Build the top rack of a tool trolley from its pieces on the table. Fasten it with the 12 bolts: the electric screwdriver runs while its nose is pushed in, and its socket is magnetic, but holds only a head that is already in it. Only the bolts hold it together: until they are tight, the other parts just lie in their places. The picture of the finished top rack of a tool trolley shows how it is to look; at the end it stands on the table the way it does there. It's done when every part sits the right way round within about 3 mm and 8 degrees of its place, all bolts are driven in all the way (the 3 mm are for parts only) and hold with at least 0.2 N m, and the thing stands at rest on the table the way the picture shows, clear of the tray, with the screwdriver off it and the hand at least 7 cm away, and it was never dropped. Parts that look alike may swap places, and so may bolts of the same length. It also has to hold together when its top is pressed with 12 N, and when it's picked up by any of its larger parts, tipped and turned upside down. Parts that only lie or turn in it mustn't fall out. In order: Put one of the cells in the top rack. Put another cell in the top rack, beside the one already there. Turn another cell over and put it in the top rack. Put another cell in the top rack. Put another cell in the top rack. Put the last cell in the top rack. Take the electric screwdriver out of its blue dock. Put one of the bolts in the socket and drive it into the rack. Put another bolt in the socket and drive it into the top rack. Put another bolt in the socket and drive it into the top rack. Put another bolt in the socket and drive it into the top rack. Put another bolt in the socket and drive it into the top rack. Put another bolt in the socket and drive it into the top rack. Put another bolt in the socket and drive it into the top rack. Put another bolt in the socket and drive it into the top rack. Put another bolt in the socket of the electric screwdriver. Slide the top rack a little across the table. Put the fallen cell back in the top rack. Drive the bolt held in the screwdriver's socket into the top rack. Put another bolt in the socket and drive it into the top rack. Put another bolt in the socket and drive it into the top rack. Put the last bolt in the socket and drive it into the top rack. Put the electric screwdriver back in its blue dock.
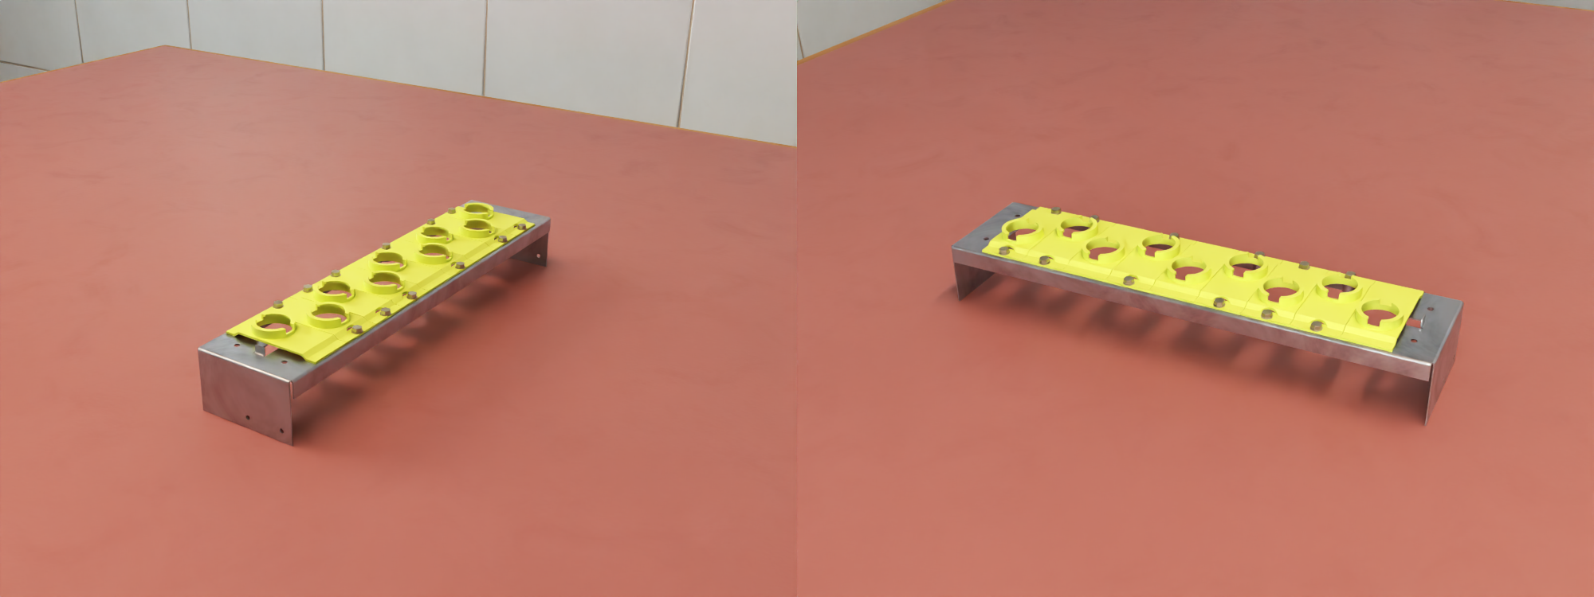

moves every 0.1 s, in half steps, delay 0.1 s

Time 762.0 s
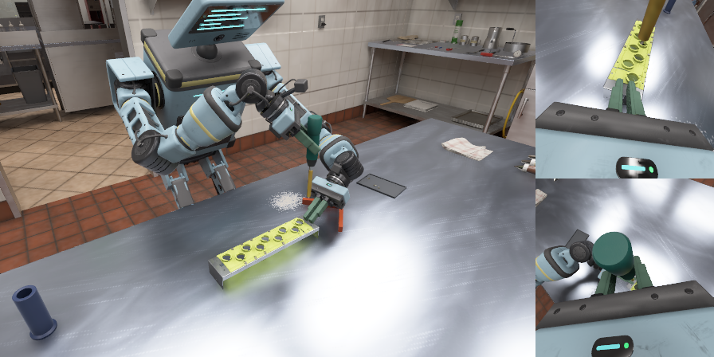C530 R530584433573569496495500400030e427590439 L527639433439545435427500568008e545616544

hold
hold
hold
hold
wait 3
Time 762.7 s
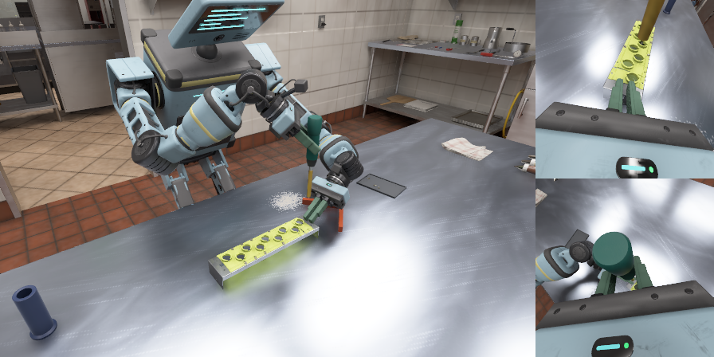C530 R530584433573569496495500400030e427590439 L527639433439545435427500568008e545617544

hold
hold
hold
hold
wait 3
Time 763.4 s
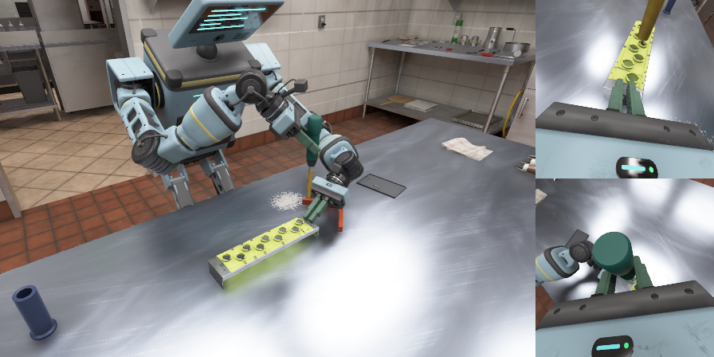C530 R530584433573569496495500400030e427590439 L527639433439545435427500568008e545617544

hold
hold
hold
hold
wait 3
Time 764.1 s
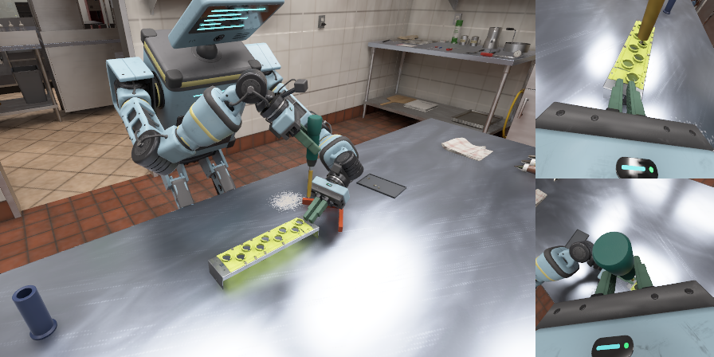C530 R530584433573569496495500400030e427590439 L527639433439545435427500568008e545617544

hold
hold
hold
hold
hold
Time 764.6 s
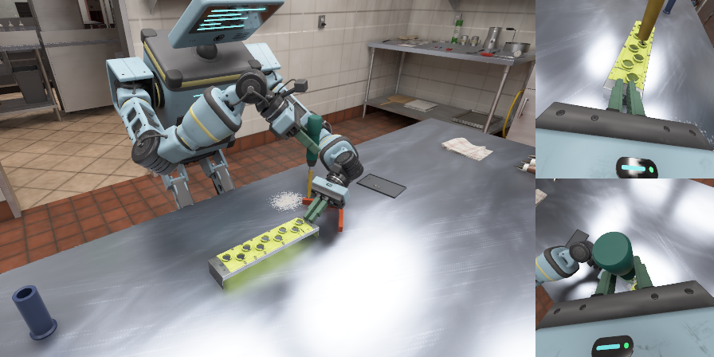C530 R530584433573569496495500400030e427590439 L527639433439545435427500568008e545617544

hold
hold
hold
hold
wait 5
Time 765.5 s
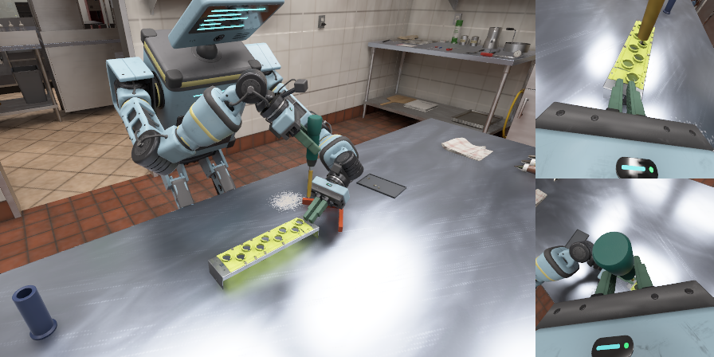C530 R530584433573569496495500400030e427590439 L527639433439545435427500568008e545617544

hold
hold
hold
hold
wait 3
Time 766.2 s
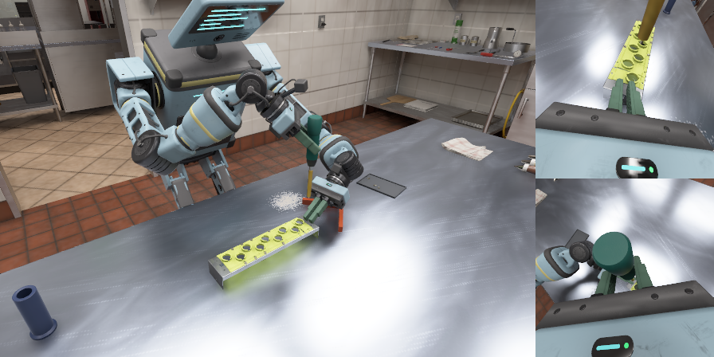C530 R530584433573569496495500400030e427590439 L527639433439545435427500568008e545617544

hold
hold
hold
hold
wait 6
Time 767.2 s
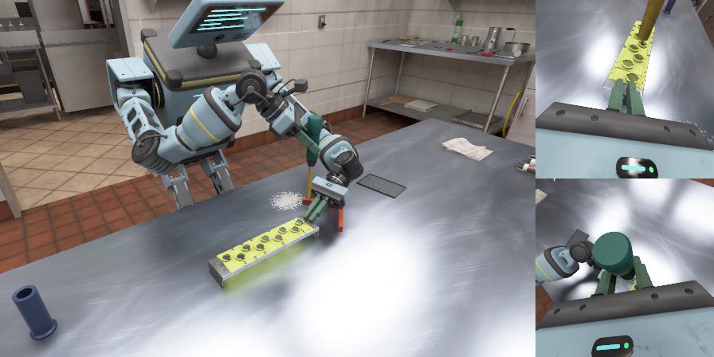C530 R530584433573569496495500400030e427590439 L527639433439545435427500568008e545617544

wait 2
R500502500 L502510501503500499503
R500506500 L502510501500500500503
R503512499 L501510503499500502503
R502518501 L499510502498500503496
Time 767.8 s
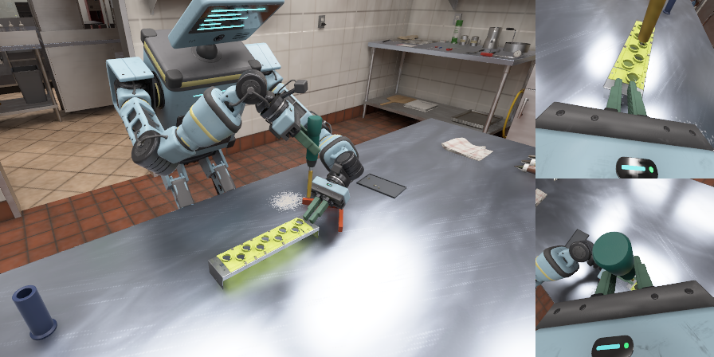C530 R530584433573569496495500400030e427591439 L528639433439544434427500568011e545617544

R503524502 L502510501497500505500
R503526502 L502510501494500506500
R503526502 L501510503494500506500
R502526501 L499508502496500507500
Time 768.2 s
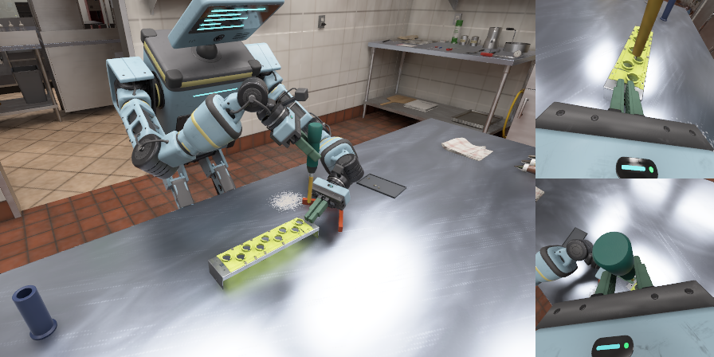C530 R531589433573569496495500400030e427594440 L528639433437539432427500568005e544619545

R502524501 L499508502496500507500
R500520500 L499510502494500506500
R499516502 L501510503495500504500
R502512501 L501510503498500503500
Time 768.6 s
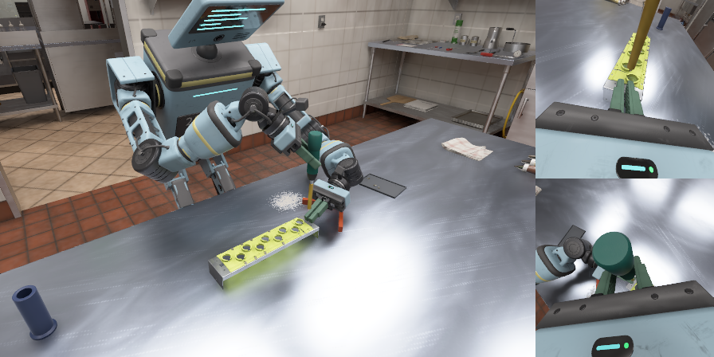C530 R531595434573569496495500400030e426597440 L528639433435531430427500568005e542621546

R502510501
R500508500
hold
hold
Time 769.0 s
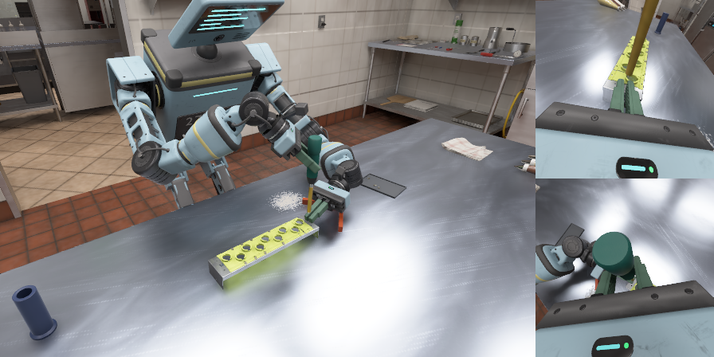C530 R531597434573569496495500400030e425599441 L528639433435528430427500568005e541622546

hold
hold
hold
hold
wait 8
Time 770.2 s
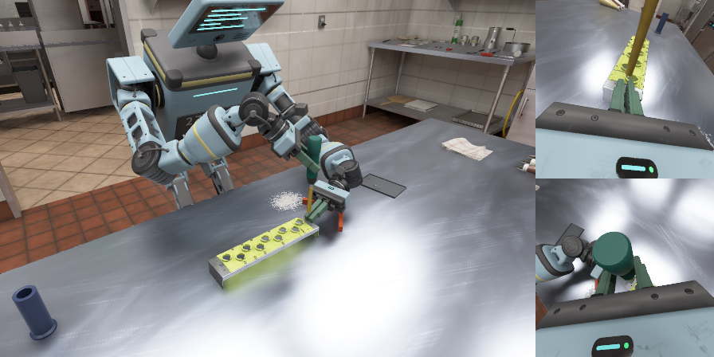C530 R531597434573569496495500400030e425599441 L528639433435528430427500568005e541622546

hold
hold
hold
hold
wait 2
